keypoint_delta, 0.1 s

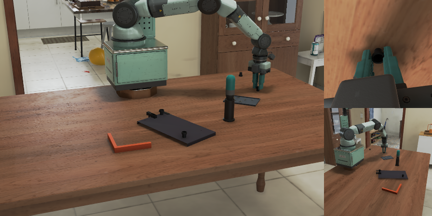R 457 659 2051, 0 100 0, -75 0 66, 19. Camera 685, 0 35 94, 100 1 0

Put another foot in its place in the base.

R500496499485500512514500487
